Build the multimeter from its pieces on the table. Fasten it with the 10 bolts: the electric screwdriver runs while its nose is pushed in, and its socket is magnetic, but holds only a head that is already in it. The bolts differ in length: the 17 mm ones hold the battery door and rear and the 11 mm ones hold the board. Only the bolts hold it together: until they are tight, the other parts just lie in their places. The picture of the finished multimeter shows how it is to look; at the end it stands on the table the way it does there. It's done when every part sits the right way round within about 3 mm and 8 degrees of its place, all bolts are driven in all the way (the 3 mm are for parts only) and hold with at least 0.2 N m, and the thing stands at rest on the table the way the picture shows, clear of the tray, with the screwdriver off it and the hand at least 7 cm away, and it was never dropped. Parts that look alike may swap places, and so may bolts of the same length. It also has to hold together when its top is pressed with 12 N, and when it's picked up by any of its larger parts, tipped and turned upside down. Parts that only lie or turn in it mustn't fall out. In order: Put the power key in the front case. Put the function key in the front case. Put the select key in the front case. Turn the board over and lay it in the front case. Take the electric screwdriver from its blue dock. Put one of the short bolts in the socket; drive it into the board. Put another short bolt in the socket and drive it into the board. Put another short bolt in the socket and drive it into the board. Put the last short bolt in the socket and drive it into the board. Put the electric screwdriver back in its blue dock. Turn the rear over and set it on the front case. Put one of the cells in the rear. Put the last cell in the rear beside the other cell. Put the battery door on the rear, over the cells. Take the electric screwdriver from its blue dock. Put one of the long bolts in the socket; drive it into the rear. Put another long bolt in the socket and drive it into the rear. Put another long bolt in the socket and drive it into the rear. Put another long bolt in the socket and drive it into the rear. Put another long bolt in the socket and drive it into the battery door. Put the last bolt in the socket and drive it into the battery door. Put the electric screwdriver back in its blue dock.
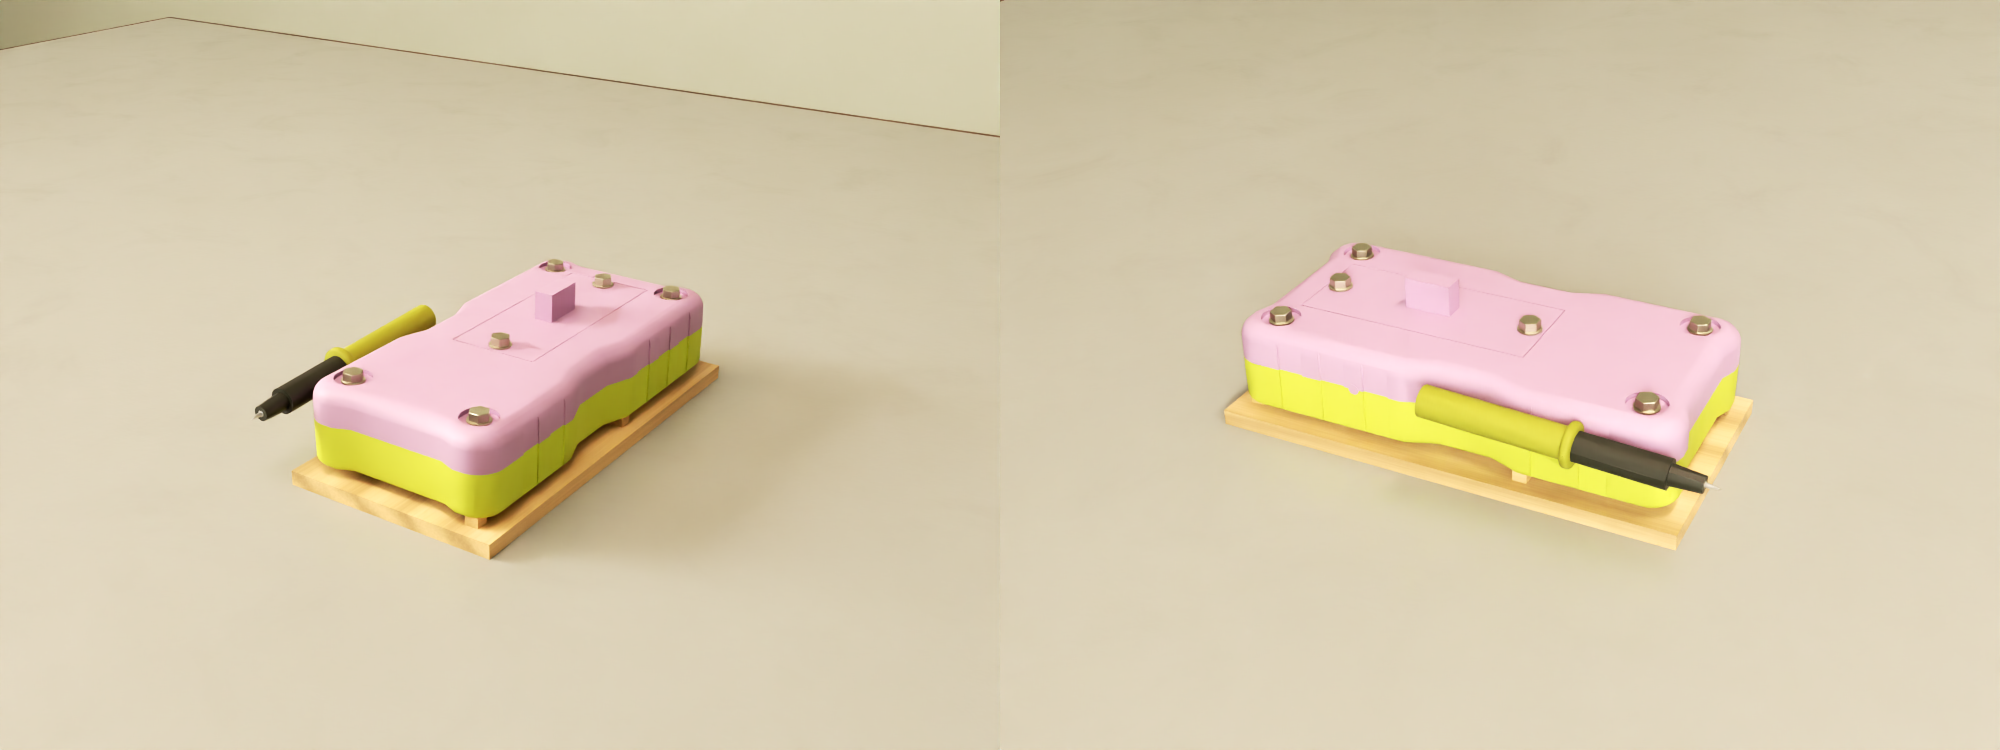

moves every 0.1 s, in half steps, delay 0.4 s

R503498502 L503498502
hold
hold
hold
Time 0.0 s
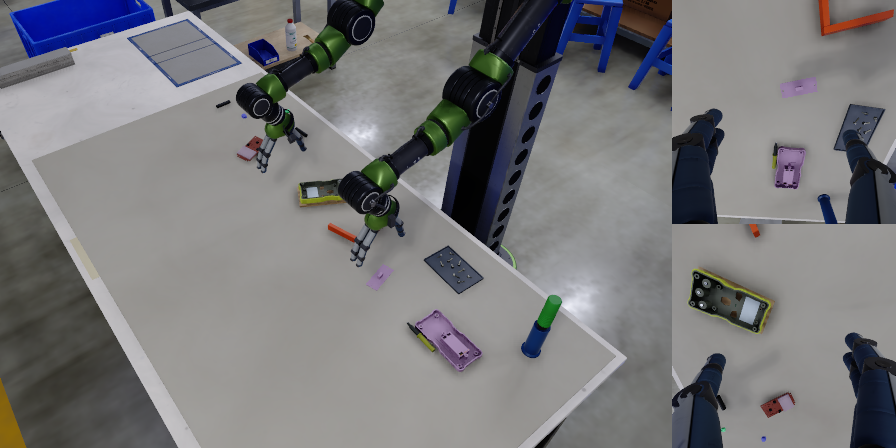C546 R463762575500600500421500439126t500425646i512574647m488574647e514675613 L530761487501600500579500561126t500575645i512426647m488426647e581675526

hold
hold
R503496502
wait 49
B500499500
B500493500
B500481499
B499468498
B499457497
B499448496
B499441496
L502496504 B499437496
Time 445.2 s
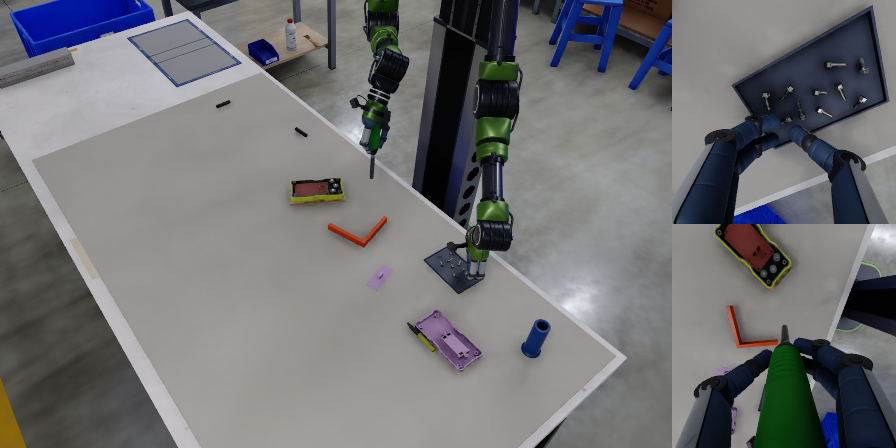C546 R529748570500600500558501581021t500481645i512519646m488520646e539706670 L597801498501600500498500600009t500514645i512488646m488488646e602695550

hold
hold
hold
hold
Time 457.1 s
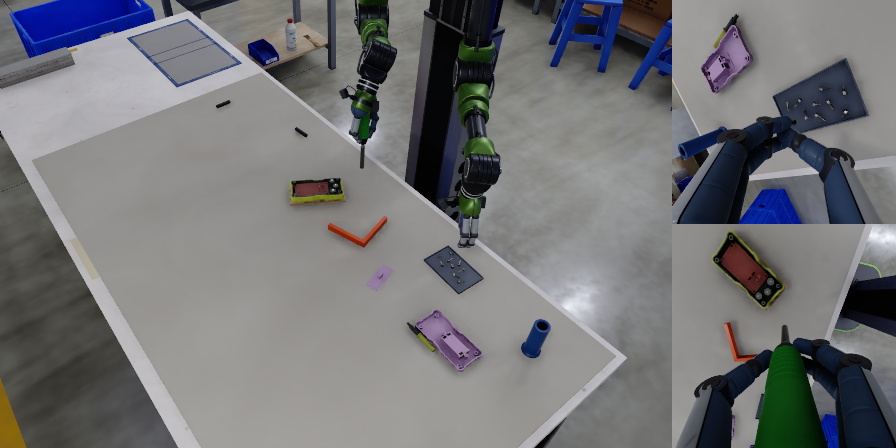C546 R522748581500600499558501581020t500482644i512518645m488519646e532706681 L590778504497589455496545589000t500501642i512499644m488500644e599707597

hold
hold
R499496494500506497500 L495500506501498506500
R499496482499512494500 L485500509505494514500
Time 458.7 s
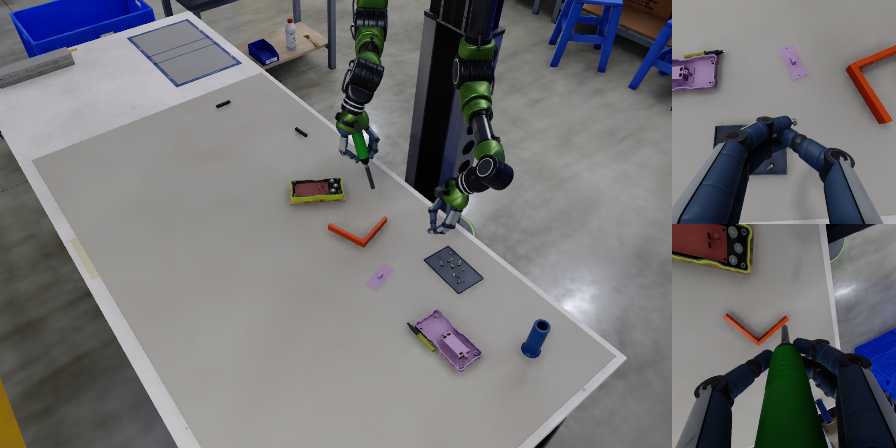C546 R521746554531595491592473527020t500482644i512518645m488519646e528694647 L567779520451580466448504585000t500501642i512499644m488500644e599707607

L423508559521468567500
L426508559521468564500
L436508552518472555500
L454508540512478543500
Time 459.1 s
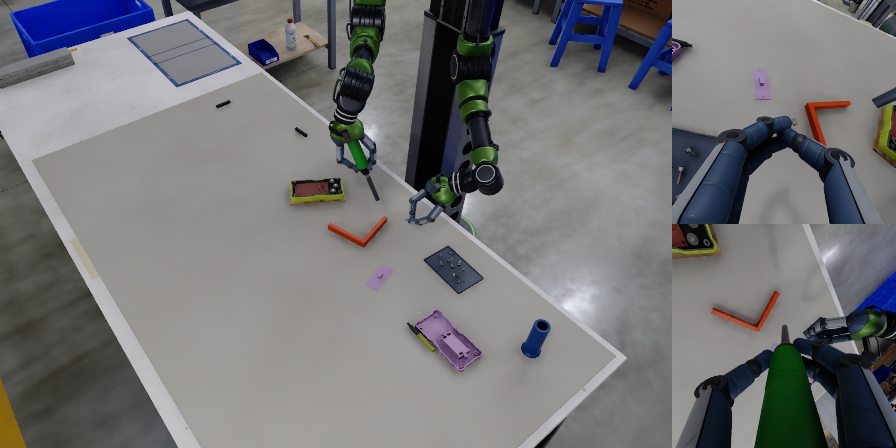C546 R520745545539591483592462505020t500482644i512518645m488519646e526690641 L554780530429560463437470572000t500501642i512499644m488500644e599707612

L472504526507486526500i500518490
hold
hold
hold
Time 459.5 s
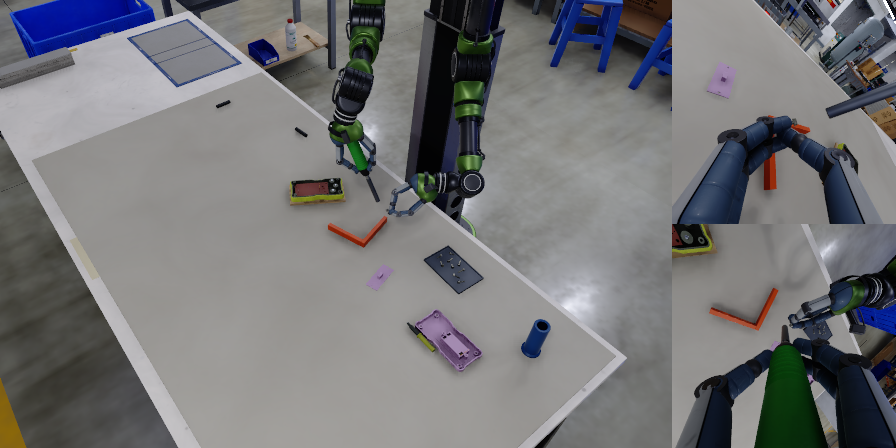C546 R520745544539591483592461504020t500482644i512518645m488519646e526690641 L541781539418537456443439555000t500501642i512499644m488500644e600707611

hold
hold
hold
hold
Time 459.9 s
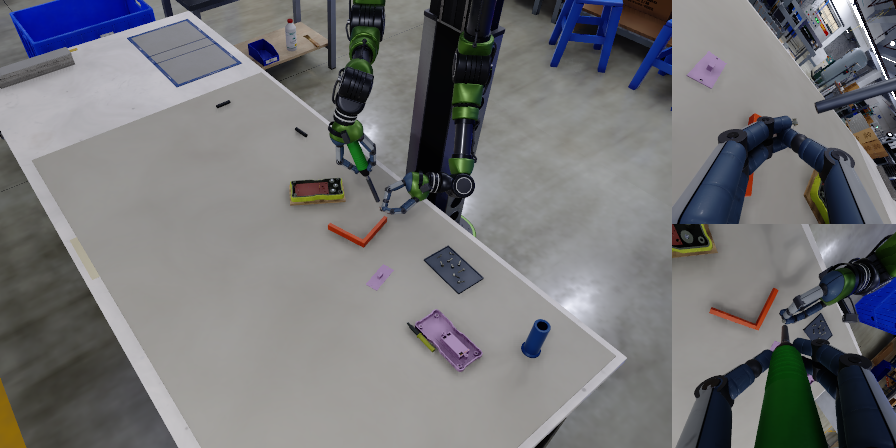C546 R521745544539591483592461504020t500482644i512518645m488519646e526690641 L538782541418531453445433551000t500501642i512500644m488500644e600707611

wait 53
R502498504
R503502505
R506510505
R509518507
R509522507
R509520507
R506512505
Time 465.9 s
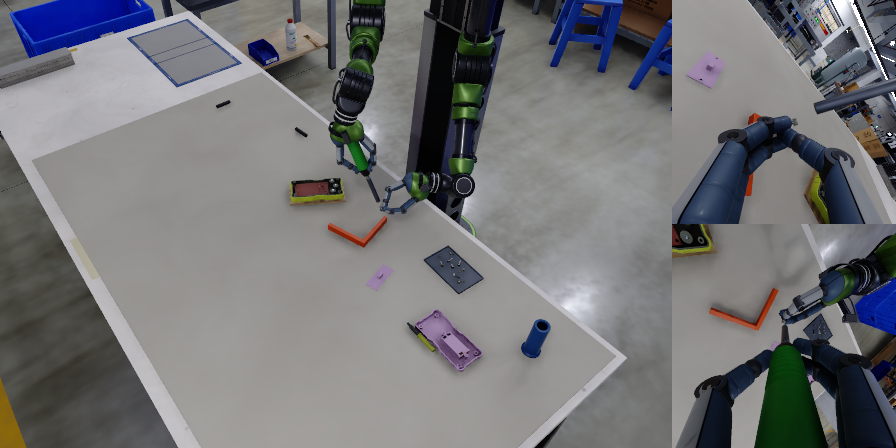C546 R521746544539591483592461504020t500482644i512518645m488519646e526690641 L538782541418531453445433551000t500501642i512500644m488500644e600707611

hold
hold
hold
hold
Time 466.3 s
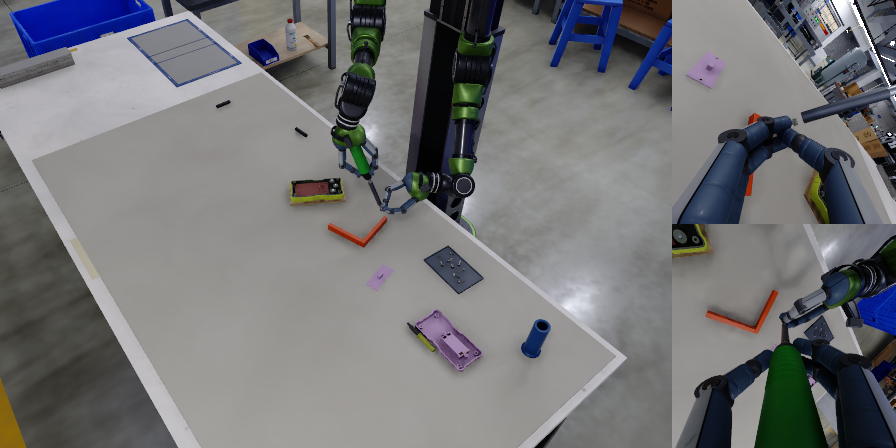C546 R522750545539591483592461504020t500482644i512518645m488519646e526690641 L538782541418531453445433551000t500501642i512500644m488500644e600707611

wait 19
R498500503
R495502503
hold
R498500503
hold
R502498501501504498500
